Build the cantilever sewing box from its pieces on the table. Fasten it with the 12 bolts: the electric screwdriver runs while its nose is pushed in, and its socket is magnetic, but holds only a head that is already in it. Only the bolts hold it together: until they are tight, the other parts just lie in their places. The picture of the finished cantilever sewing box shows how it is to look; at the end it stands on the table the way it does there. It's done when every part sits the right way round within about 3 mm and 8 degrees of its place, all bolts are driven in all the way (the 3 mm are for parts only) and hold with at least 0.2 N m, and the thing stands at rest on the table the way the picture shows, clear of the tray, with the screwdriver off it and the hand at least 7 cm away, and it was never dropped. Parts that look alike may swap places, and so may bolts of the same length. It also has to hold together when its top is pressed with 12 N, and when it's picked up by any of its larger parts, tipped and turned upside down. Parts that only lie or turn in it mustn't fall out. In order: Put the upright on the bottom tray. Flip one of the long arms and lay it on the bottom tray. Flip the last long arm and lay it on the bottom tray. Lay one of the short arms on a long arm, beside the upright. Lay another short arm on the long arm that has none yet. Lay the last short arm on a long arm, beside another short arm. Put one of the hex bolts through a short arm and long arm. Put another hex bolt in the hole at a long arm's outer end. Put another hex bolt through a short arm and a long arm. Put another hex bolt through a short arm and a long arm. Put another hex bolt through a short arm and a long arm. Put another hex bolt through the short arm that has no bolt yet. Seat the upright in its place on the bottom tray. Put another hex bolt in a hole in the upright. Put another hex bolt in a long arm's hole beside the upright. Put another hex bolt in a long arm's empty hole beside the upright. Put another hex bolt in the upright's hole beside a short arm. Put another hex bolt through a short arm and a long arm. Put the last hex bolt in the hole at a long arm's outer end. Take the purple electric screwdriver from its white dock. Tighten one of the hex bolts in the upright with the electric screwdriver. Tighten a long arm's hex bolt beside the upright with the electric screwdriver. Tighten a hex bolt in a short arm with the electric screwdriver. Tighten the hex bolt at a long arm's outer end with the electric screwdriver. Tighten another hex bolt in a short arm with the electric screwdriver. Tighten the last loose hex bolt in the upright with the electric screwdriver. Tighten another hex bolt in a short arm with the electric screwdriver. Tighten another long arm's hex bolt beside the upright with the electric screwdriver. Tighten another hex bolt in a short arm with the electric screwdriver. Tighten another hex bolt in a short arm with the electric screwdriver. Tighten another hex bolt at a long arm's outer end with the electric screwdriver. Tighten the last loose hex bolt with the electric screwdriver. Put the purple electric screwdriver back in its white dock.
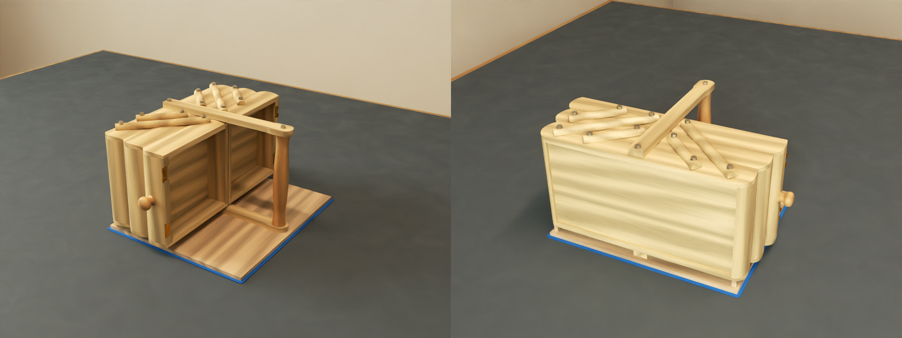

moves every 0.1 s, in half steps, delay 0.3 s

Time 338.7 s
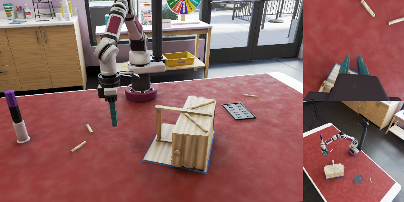C527 R462614433500600503485497599018

R409546518496446502500
R417564516498444502500
R436568513500448502500
R462564506500454500500
R482552503500466500500
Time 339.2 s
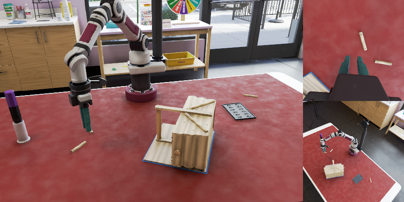C527 R436623438499600499441500581018

R494538500500482502500
R498526500500494502500
R500516498
R498508498
R500504500
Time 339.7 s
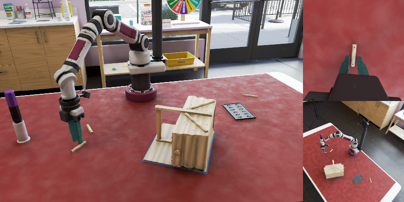C527 R427637441500600499417500556018

hold
hold
hold
hold
hold
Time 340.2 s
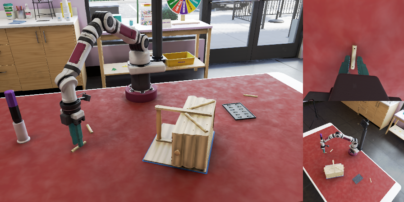C527 R427640440499600499417500555018

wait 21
R500502500
R500508500
R500512500
R500512500
R500508500
R500506500
R500506500502498500481
hold
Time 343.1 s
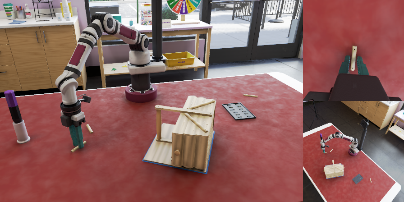C527 R427642440499600499417500555018

R500500500500500500500
hold
hold
hold
hold
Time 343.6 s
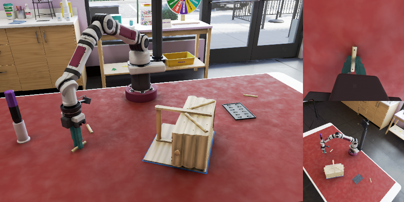C527 R427643440499600500416499555010

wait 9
R498482500500502500500
R500462500498506500500
R506438500498514502500
R516422501496520502500
R534414503496522502500
R552414502498520500500
R572424503500516498500
